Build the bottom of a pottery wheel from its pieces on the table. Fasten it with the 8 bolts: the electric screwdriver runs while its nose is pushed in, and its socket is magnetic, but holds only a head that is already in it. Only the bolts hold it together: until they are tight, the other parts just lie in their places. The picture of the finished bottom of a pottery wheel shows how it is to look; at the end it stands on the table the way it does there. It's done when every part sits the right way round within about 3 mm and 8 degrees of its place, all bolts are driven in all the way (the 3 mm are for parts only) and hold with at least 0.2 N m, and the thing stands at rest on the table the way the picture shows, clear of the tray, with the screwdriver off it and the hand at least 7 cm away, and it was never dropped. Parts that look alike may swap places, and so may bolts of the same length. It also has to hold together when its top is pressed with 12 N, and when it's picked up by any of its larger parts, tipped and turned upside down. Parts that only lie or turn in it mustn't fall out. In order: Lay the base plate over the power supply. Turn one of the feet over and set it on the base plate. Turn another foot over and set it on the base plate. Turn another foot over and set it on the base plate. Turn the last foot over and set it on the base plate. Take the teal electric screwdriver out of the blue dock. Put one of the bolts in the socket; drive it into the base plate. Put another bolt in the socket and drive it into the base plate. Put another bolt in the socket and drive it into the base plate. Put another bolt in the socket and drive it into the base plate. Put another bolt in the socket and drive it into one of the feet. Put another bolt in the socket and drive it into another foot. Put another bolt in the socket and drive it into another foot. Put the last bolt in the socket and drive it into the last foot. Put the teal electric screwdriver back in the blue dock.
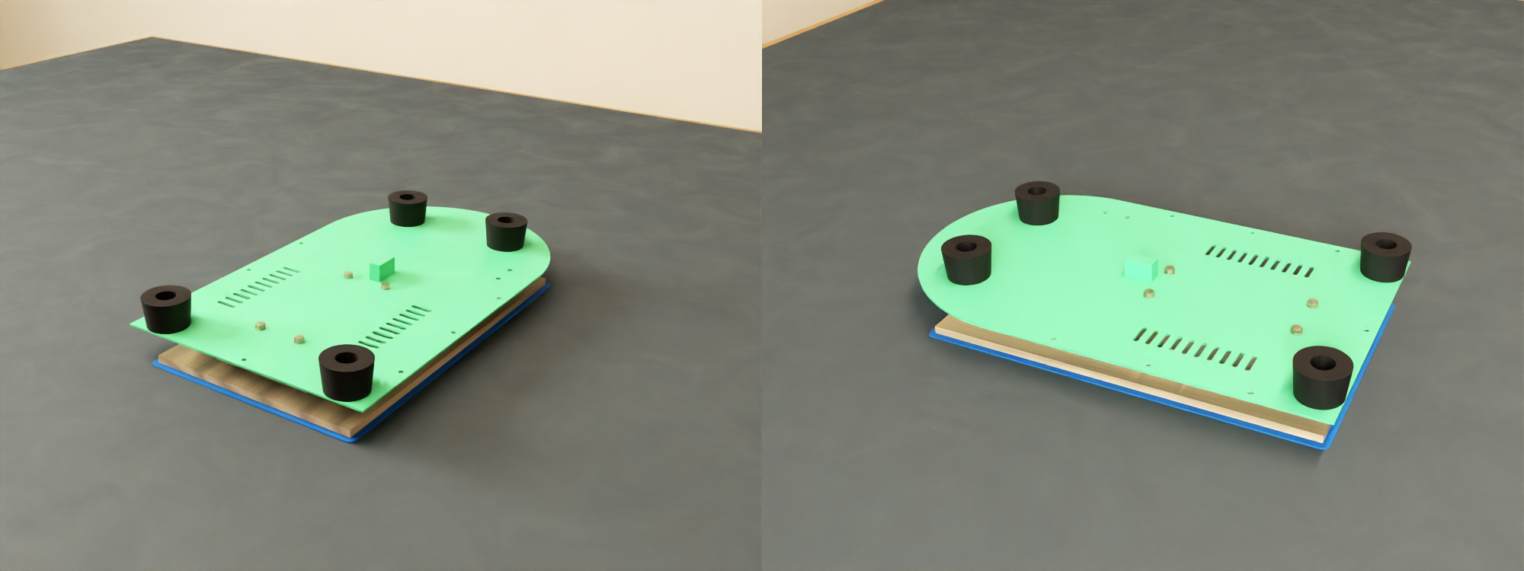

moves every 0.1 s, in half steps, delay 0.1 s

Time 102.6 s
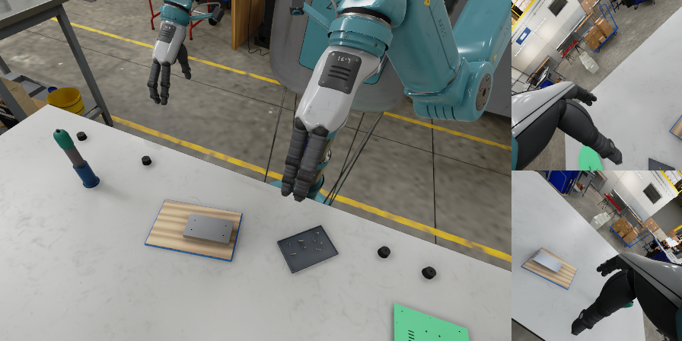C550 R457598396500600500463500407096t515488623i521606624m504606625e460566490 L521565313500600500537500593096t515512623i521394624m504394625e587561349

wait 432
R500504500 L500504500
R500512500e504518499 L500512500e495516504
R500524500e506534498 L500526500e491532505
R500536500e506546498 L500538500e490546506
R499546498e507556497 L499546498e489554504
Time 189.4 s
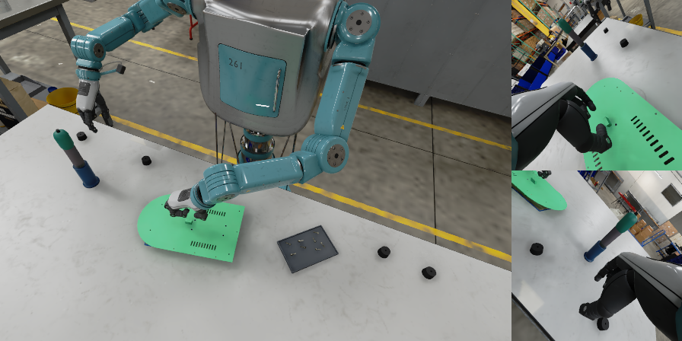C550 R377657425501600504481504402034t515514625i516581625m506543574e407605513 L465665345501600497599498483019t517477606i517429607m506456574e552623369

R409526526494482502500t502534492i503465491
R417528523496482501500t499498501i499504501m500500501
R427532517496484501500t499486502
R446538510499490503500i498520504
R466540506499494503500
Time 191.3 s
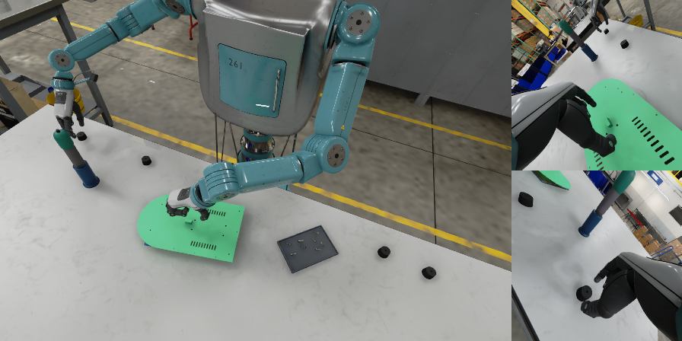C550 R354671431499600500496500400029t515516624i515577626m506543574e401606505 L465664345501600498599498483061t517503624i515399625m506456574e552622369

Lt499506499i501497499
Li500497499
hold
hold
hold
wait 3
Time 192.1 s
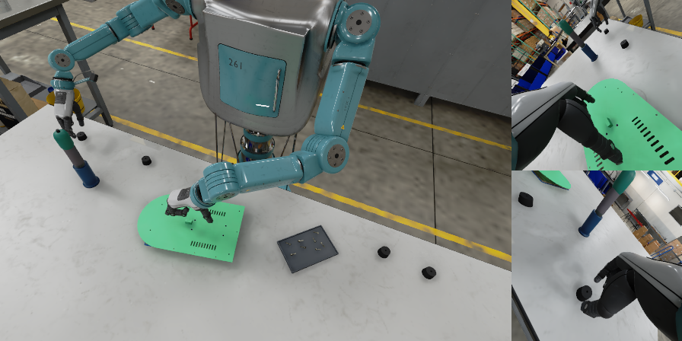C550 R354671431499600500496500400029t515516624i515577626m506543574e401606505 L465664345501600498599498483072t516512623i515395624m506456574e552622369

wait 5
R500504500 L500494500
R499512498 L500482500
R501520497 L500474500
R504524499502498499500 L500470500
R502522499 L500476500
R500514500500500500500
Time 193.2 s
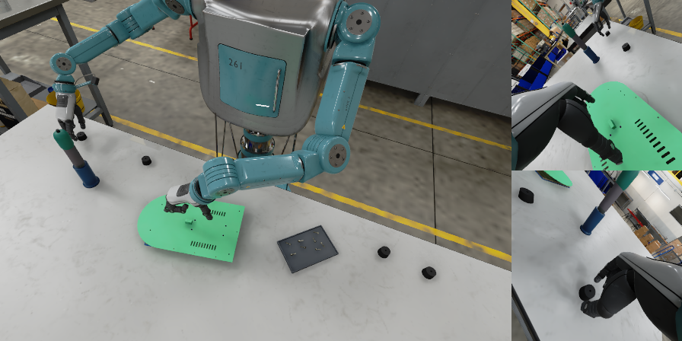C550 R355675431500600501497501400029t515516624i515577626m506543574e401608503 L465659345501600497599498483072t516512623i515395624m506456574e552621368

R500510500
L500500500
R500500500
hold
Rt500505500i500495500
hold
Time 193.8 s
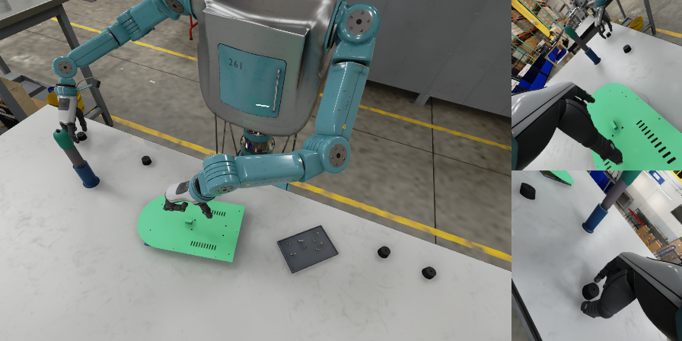C550 R355677431500600500497500400027t515517624i515576626m506543574e401609503 L465658345501600498599498483072t516512623i515395624m506456574e552621368

Rt500505500i500495500
Rt500504500i500494500
Ri500494500
Rt500503500i500494500
Rt500503500i500494500
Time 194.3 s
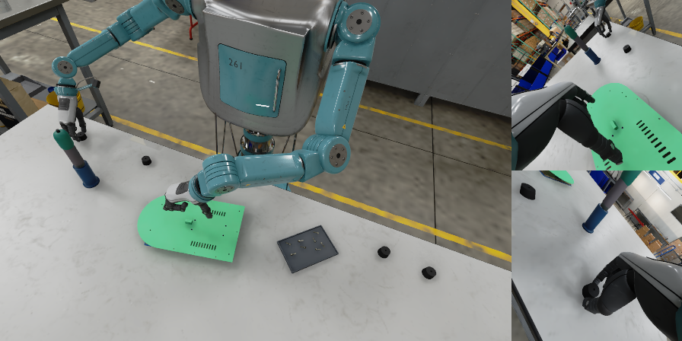C550 R355677431500600500497500400017t515524624i515567626m506543574e401609503 L465658345501600498599498483072t516512623i515395624m506456574e552621368

Rt500503500i500494500
Rt500504500
Rt500502500i500496499
Rt500507498i501492497m500500498
Rt501511497i502488496m500500497
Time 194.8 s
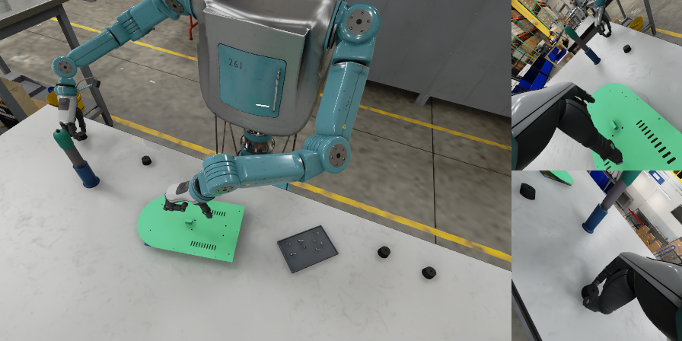C550 R355677431500600500497500400013t515525624i515563625m506543573e401609503 L465658345501600498599498483072t516512623i515395624m506456574e552621368

Rt501512497m500500497
Rt501513497i502489497m500500497
Rm500500497
Rm500500497
Rm500500497
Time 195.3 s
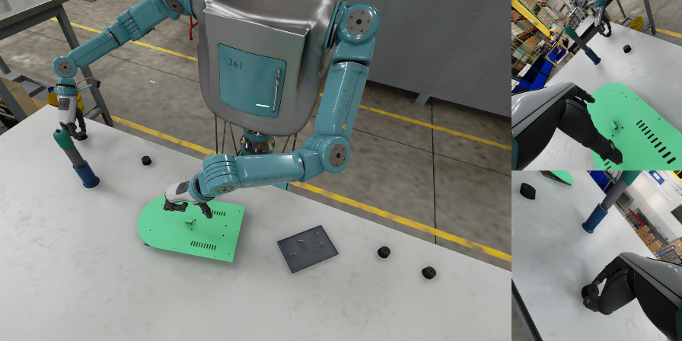C550 R355677431500600500497500400013t515526624i516563625m506544568e401609503 L465658345501600498599498483072t516512623i515395624m506456574e552621368

Rm500500497
Rm500500497
Rm500500497
Rm500500497
Rm500501498
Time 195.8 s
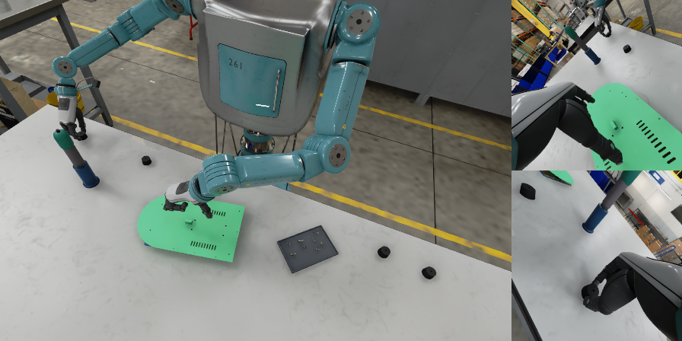C550 R355677431500600500497500400013t515526624i516563625m506544564e401609503 L465658345501600498599498483072t516512623i515395624m506456574e552621368

hold
Rm500501499
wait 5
Lt500494501i500501500
R500494500 L498498505503498503500t500488502i500507502
R500486500 L493494511510494509500t500484501i500511501
R501472502 L487490522519488516500t500487500i500515501
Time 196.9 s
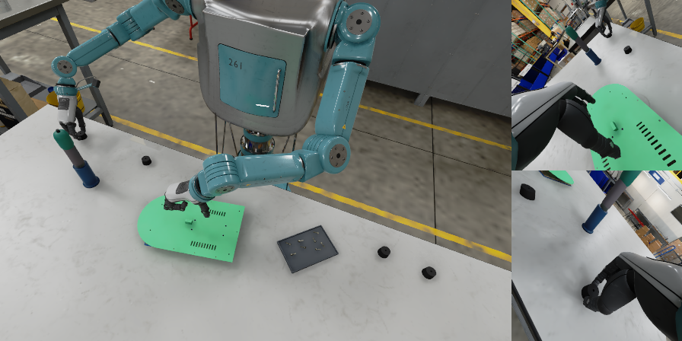C550 R355675431500600500497500400013t515526624i516563625m506545562e401608503 L464658346498600501599502485057t516501625i515402625m506456574e552622369

R503458501t502512498 L482486532528482524500t500490500i500512500
R506448498501502497500 L480482538537478529500t499489500i499511500e519528527
R511446494502504495500 L479480536540476532500i500512500e528524524
R526450484504508488500 L482480531541474534500i500505500e535520519
R546458474507514480500 L485480527541474536500t500497500i500505500
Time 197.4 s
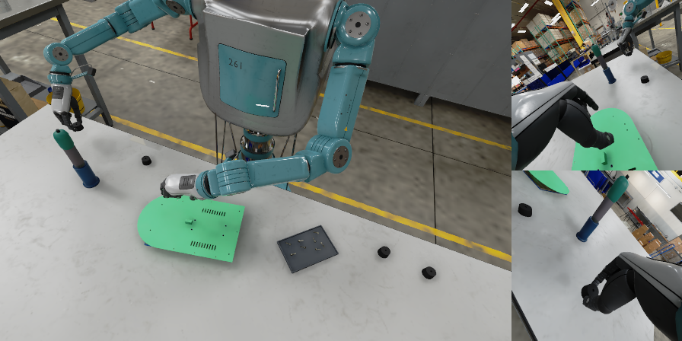C550 R358663429504600502494502400013t516526624i516563626m506545562e400603506 L458652356470591529595528510033t515486625i515420626m506456574e558628374

R563462468511520472500 L489482521543474535500t500498500i500503500e525532542
R574466463513524465500 L492482514543474535500t500501500i500501500e523530543
R581470459512526463500 L497482503543474535500t501496499i501506499m500500499e525524538
R581472454512526463500 L501482497541474536500t501491499i501510499m500500497
R578470453514524463500 L507484491541474536500t501488498i501512498e518524542
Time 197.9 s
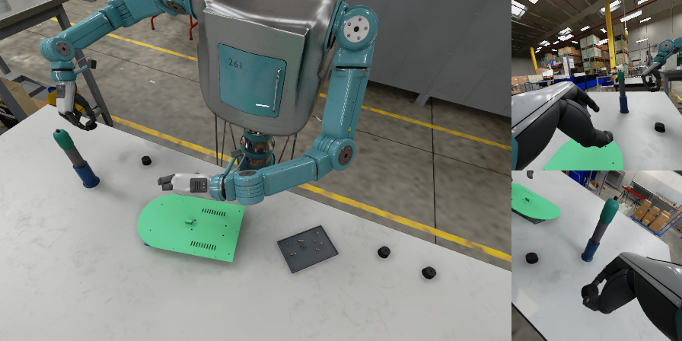C550 R378654419534594508476517405013t516526625i516563626m506545562e395598504 L455646360436560547576546546025t516481624i516427625m506456573e564635385

R577464454514524465500 L512484487541474536500t499502500i499496500m500500501
R576460452513526465500e472472472 L521486477543474535500t499506501i499492501
R575458450511526466500 L527484475543474535500
R575460450511524466500 L528484472538476533500
R575466450513524465500 L528486472535478530500
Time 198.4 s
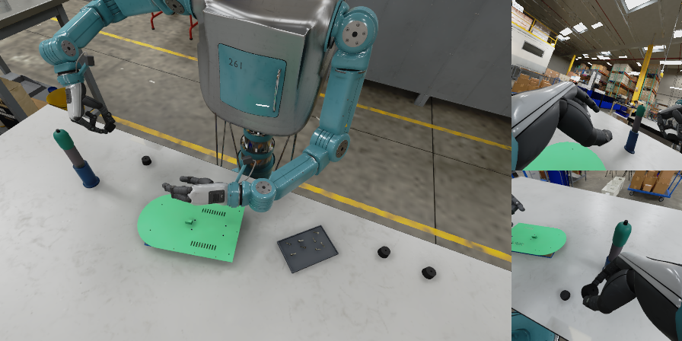C550 R400643407563578508464538415013t516526624i516563626m506545562e388591495 L460640354412518544548542578028t515483625i515424625m506456574e564641400

R572474447513526465500 L522490479527484522500
R569484446513526465500 L516494485518488514500
R570496441512526463500 L507496491509494507500
R575506437512526463500t500511497 L503498497503498503500
R573512434512528463500 L500500500
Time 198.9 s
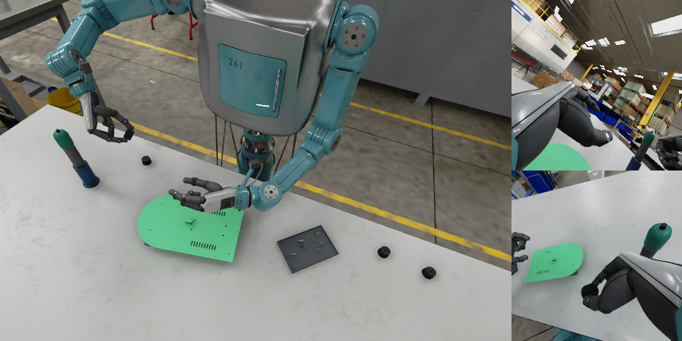C550 R420639391585553499462560429013t516526624i516563626m506545562e386598483 L463638350407500537535534587028t515483625i515424625m506456574e562643406

R570512431512528463500
R565510428514528463500
R564508426514528463500
R563502425514528463500t501512497
R562494425514528463500
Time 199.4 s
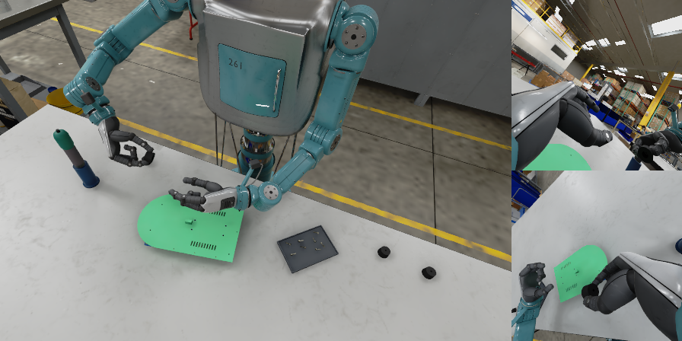C550 R439640371595523480470580447013t515526624i516563626m506545562e395616467 L463638350407500537535534587028t515483625i515424625m506456574e562643407

R557492429513526465500
R551496436511524468500
R537498450510520475500
R525500465507514485500
R513500482
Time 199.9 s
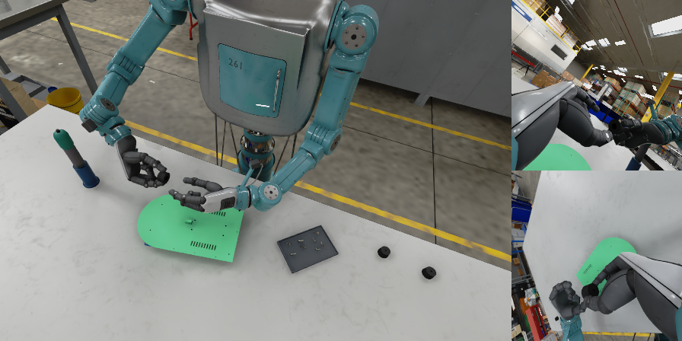C550 R450638356593501464484590460013t515526624i516563626m506545562e403624456 L463638350407500537535534587028t515483625i515424625m506456574e562643407

R504500494501502497500
Rt502511497
hold
hold
hold
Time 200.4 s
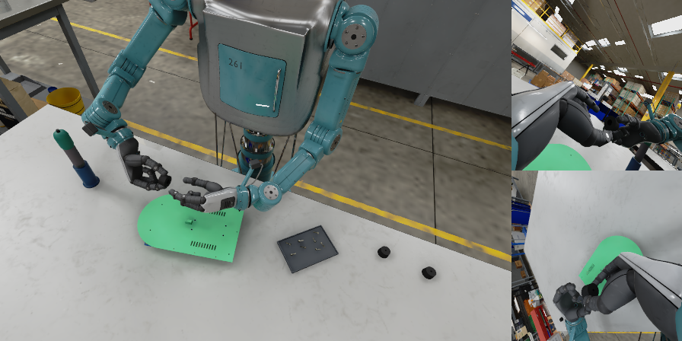C550 R451638355593500463484591461013t516526624i516563626m506545562e404625455 L463638350407500537535534587028t515483625i515424625m506456574e562643407

hold
hold
hold
Rt500511497
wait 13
Rt501511498
hold
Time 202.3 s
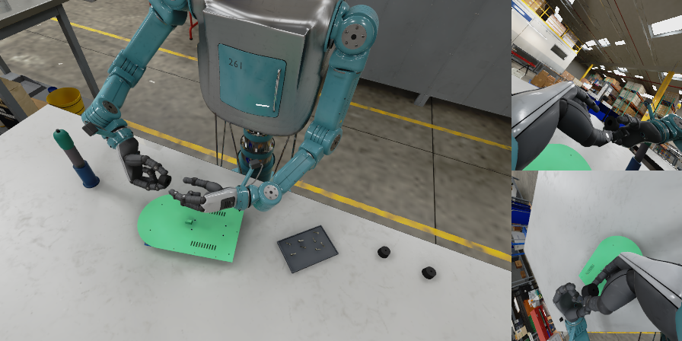C550 R451638355593500463484591461013t516526624i516563626m506545562e404625455 L463638350407500537535534587028t515483625i515424625m506456574e562643407

hold
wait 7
Rt502512497
hold
hold
hold
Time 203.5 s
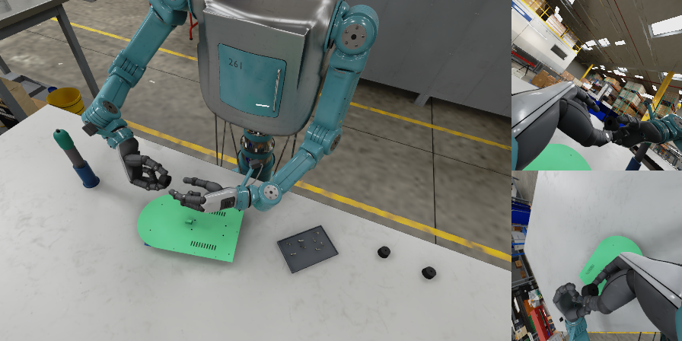C550 R451638355593500463484591461013t516526624i516563626m506545562e404625455 L463638350407500537535534587028t515483625i515424625m506456574e562643407

hold
Rt501512497
L496500501
L491500504
L481498507500502500500
L474498510e488498492
L469498509
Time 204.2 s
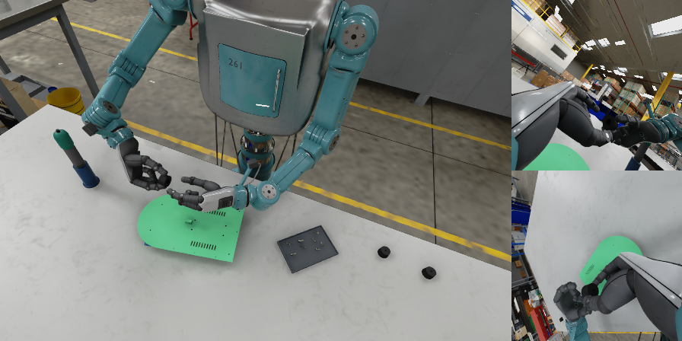C550 R451638355593500463484591461013t516526624i516563626m506545562e404625455 L461638351408500538536534587028t515483625i515424625m506456574e560643406

L473498508
Rt500511497 L479498508
L487500505
L494502502
hold
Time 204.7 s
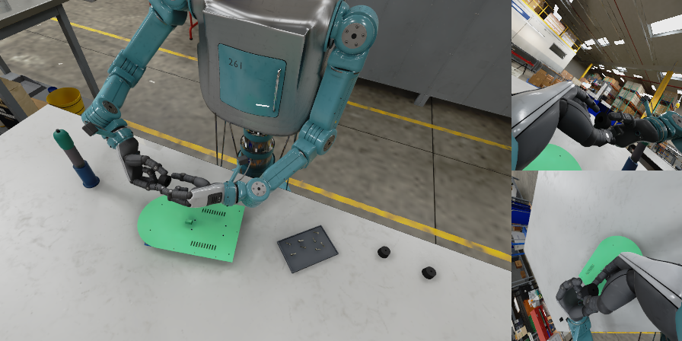C550 R451638355593500463484591461013t516526624i516563626m506545562e404625455 L455637353408500538536534587028t515483625i515424625m506456574e557642406

L500500500
Lt500496500i500502500
Lt500493500i500505500
Li500505500
Lt500495500i500505500
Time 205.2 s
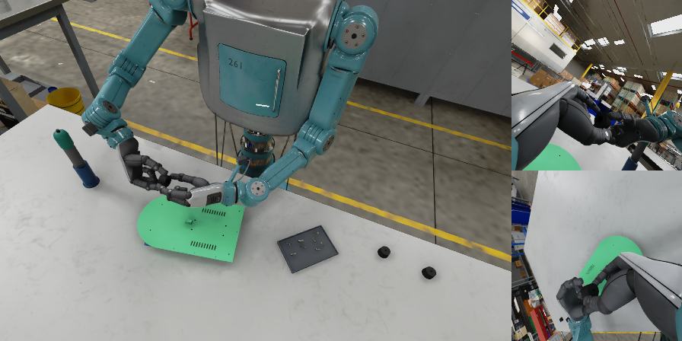C550 R451638355593500463484591461013t516526624i516563626m506545562e404625455 L455637353408500538536534587021t515478625i515428625m506456574e557642406

Lt500495500i500505500
Li500505500
Lt500495500i500505500
Lt500500499i500505500
Lt500497499i500503499
Lt501492498i501507498m500500498
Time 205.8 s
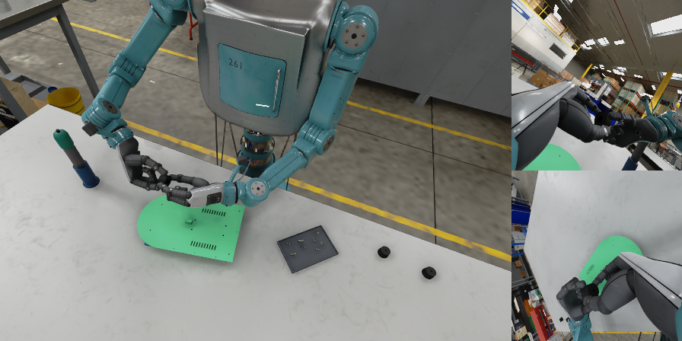C550 R451638355593500463484591461013t516526624i516563626m506545562e404625455 L455637353408500538536534587014t515474624i515433626m506456574e557642406

Lt501487497i501511497m500500497
Lt501487497m500500497
Rt501512497 Li502511497m500500497
L500500500m500500497
Lm500500497
Lm500500497
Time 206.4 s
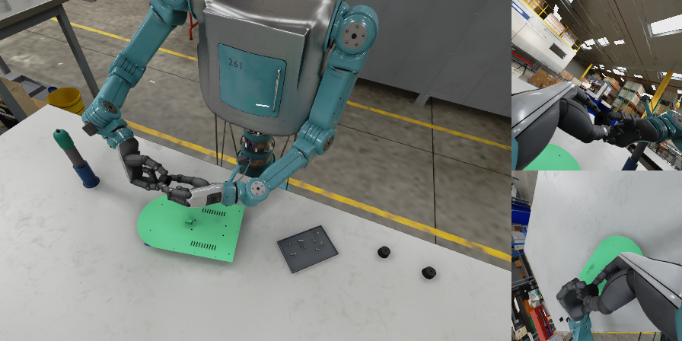C550 R451638355593500463484591461013t515526624i516563626m506545562e404625455 L455637353408500538536534587013t515473624i516434625m507456569e557642406

Lm500500497
Li501511497m500500497
Rt502512497 Lm500500497
hold
Lm500499498
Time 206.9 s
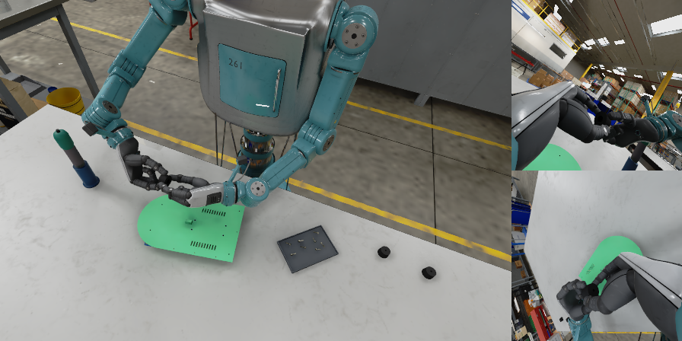C550 R451638355593500463484591461013t516526624i516563626m506545562e404625455 L455637353408500538536534587013t515473624i515434625m507455563e557642406

hold
hold
hold
hold
Ri501489497
hold
hold
hold
hold
hold
hold
hold
hold
hold
hold
hold
hold
hold
hold
hold
Rt501512497
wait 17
Rt500509498i501491498
Rt500503499i500497499
Rt500499500i500501500
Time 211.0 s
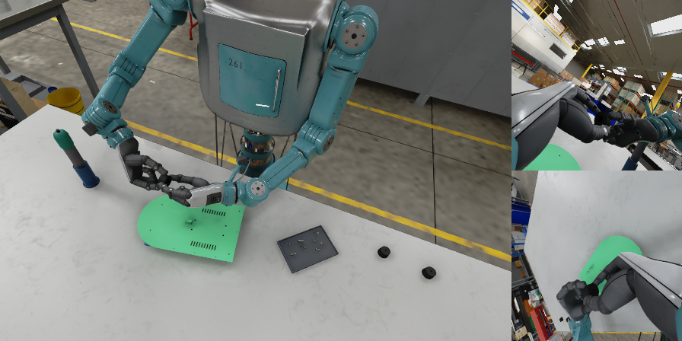C550 R451638355593500463484591461013t515526624i515564626m506545562e404625455 L455637353408500538536534587013t515473624i515434625m507455563e557642406

Rt500499500i500501500
Rt500498500i500502500
Rt500498500i500502500
Rt500494500i500507500m500500502
Rt500491500i500511500m500499506
Rt500494500m500498507
Rm500499507
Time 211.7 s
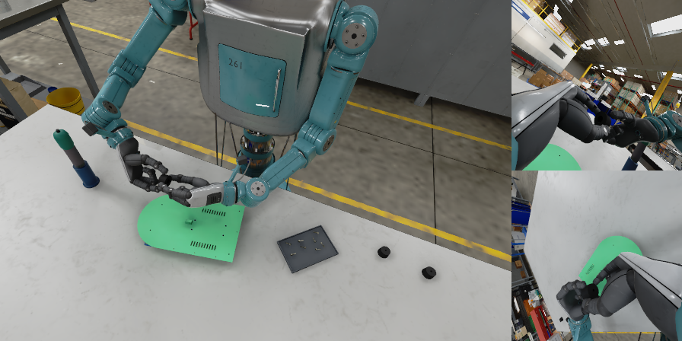C550 R451638355593500463484591461026t515518624i515574626m506544566e404625455 L455637353408500538536534587013t515473624i515434625m507455563e557642406

Rm500500506
hold
hold
Rm500500501
hold
R496498501 L502500499
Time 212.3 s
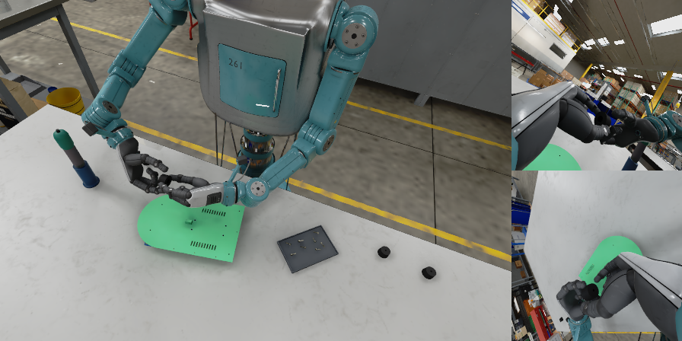C550 R451638355593500463484591461029t515516624i515577626m506543574e404625455 L455637353408500538536534587013t515473624i515434625m507455563e557642406

R491498504 L507500497
R485500512500500504500 L514502492499500496500
R480504520500498511500 L519504488496500491500
R479510534503494525500 L518508487491500478500
R481514546507492536500 L513514484487500466500
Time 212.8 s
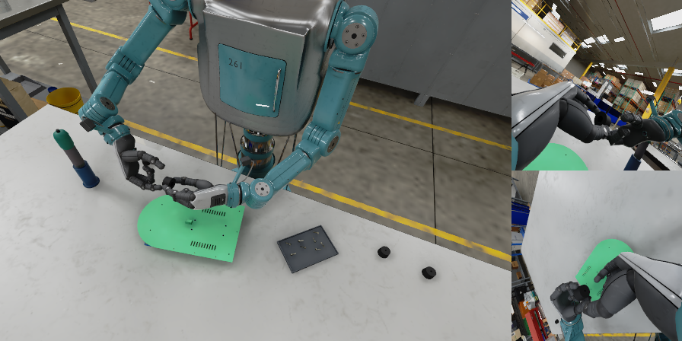C550 R447639359593509464477589461029t515516624i515577626m506543574e400622459 L459639351408509538539534586013t515473624i515434625m507455563e563642402

R486518552507490542500 L511516483483500460500
R490522553509490546500 L508516482482500458500
R488522554508488548500 L510516481480500454500
R483522556509488552500 L517518478479500450500
R478524560511488556500 L525522471478500446500
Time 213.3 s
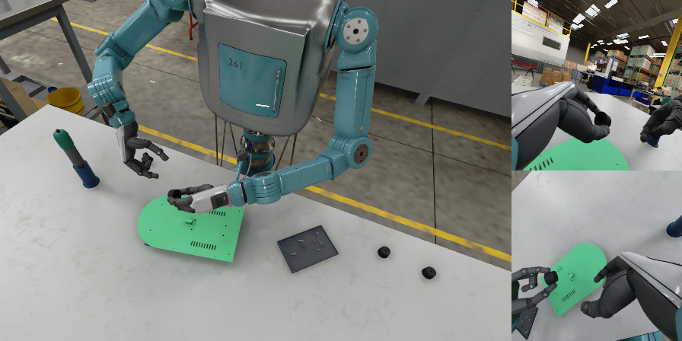C550 R442646374583550475444575463029t515516624i515577626m506543574e393614464 L462645346420551533552530580013t515473624i515434625m507455563e576634384

R470528563509486558500 L536524465479498444500
R464530563510486560500 L545526460476498443500
R460530562511486562500 L554526456475498441500
R455530562511486562500 L560524454475500441500
R453532563513486562500 L565526452476500443500
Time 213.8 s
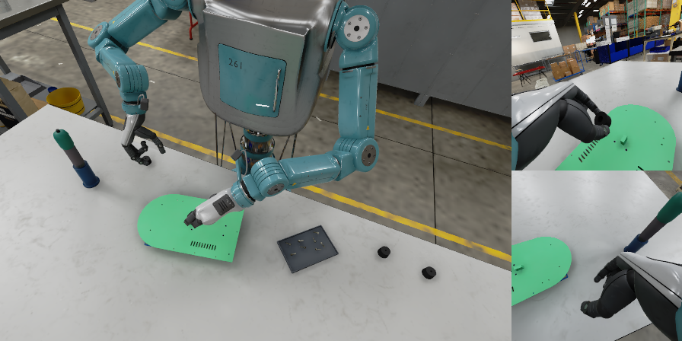C550 R431655392546588489417538460029t515516624i515577626m506543574e390609468 L476653335458589517563516576013t515473624i515434625m507455563e576628376

R456536558512486560500 L568528453479500446500
R463538548510488554500 L563528457482500451500
R470540539509490546500 L555530464483500461500
R480542527506492532500 L538534477487500473500
R489540517503496518500 L525536486493500481500
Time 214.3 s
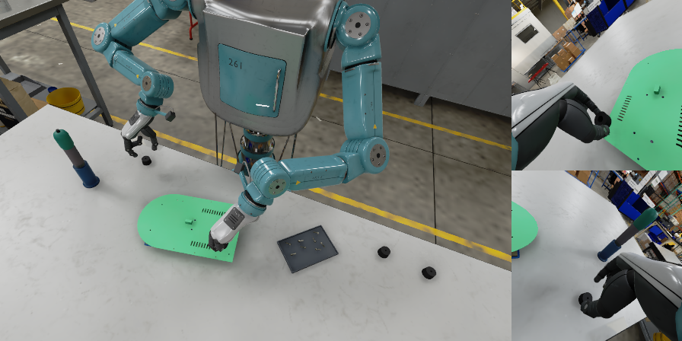C550 R420667404502600499412502452029t515516624i515577626m506543574e392612471 L493663324497600501567502575013t515473624i515434625m507455563e578623370

R495532508 L511536494
R497520503501500502500 L501530497
R500510500 L500522500
L498514501
hold
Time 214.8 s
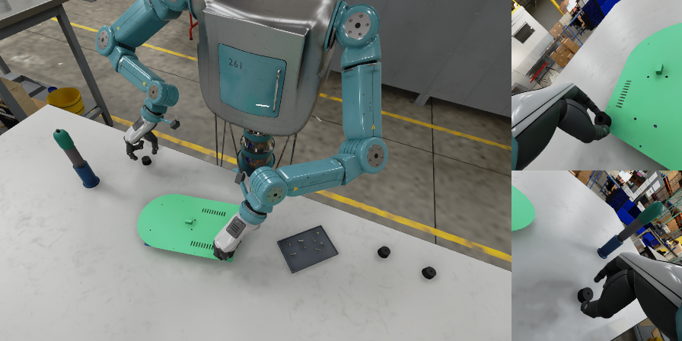C550 R419671405500600500412500452029t515516624i515577626m506543574e393614471 L494669323499600500567501574013t515473624i515434625m507455563e577624371

R500500500
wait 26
L502502499
L502504499498500501500
L502504499
L502504499498500501500
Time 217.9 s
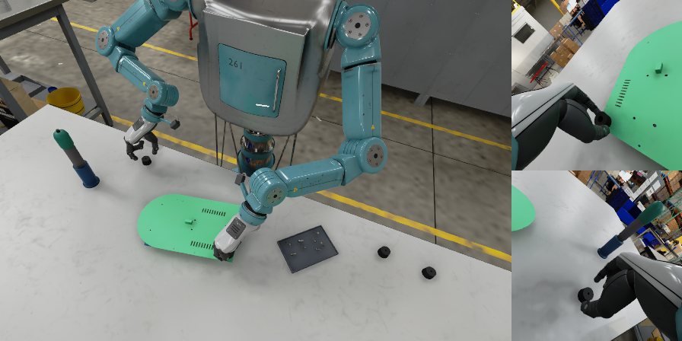C550 R419671405500600500412500452029t515516624i515577626m506543574e393614471 L494669323499600499567501574013t515473624i515434625m507455563e577625371

hold
L500502500
Lt501493498i501507498
Lt500498500i500502500
Lt500501500i500499500
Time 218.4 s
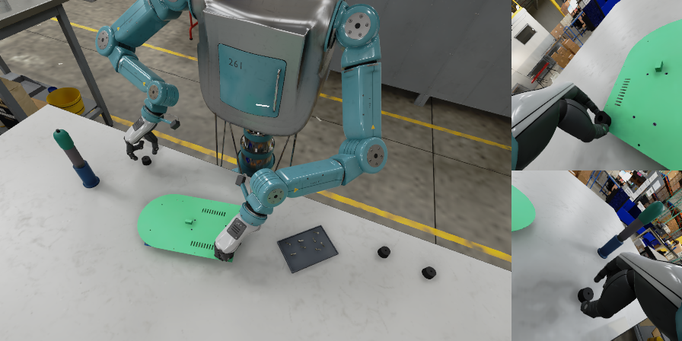C550 R419671405500600500412500452029t515516624i515577626m506543574e393613471 L494670323499600499567502574011t515471624i515435625m507455563e578625372

Lt500502500i500498500
Lt500502500i500498500
Lt500503500i500498500
Lt500506500i500494500m500500502
Lt500508500i500492500m500501505
Lt500507500m500502507
Li500496500m500501507
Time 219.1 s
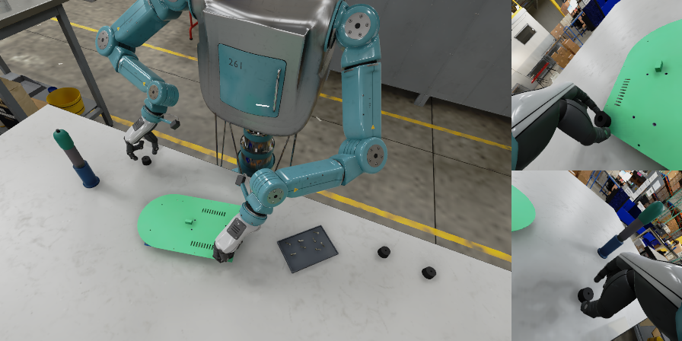C550 R419671405500600500412500452029t515516624i515577626m506543574e393613471 L494670323499600499567502574024t515480624i515426625m507457569e578625372

Lm500500506
hold
hold
hold
Lm500500501
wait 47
L500498500
R500506500 L500490500
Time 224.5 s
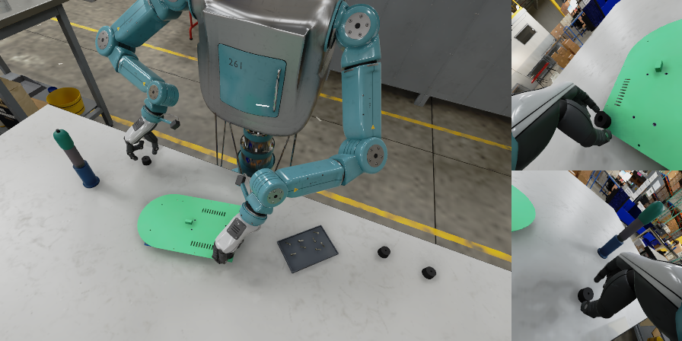C550 R419671405500600500412500452029t515516624i515577626m506543574e393613471 L494670323499600499567502574025t515481624i515425625m507456574e578625372

R501514502 L500480500
R499522503 L500466500
R494526502 L500456500
R496522501 L500458500
R498514501 L500466500
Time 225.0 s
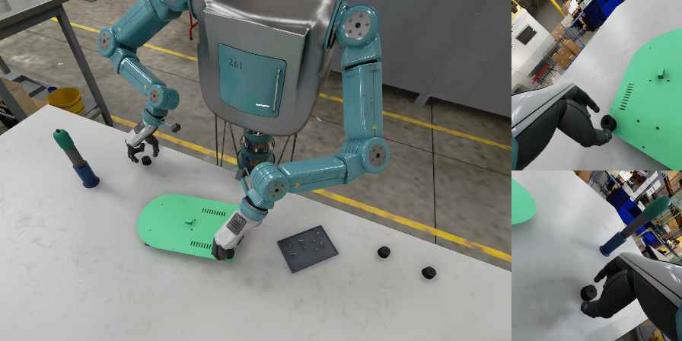C550 R419675405500600500412500452029t515516624i515577626m506543574e394615472 L494662323498600499567502574025t515481624i515425625m507456574e578623369

R500506500 L500482500
L500494500
hold
Rt500502500i500497499
Rt500505500i500494499
Ri500495500
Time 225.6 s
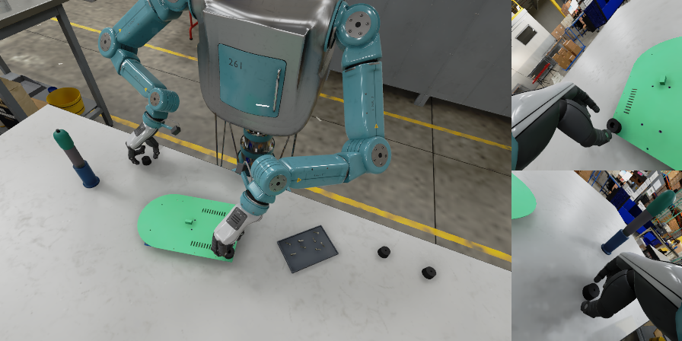C550 R419677405500600500412500452026t515518624i515574625m506543574e394615472 L494658323499600499567502574025t515481624i515425625m507456574e578622369

Rt500504500i500496500
Rt500503500i500496500
Rt500503500i500495500
Rt500503500
Rt500504500i500496500
Ri500495500
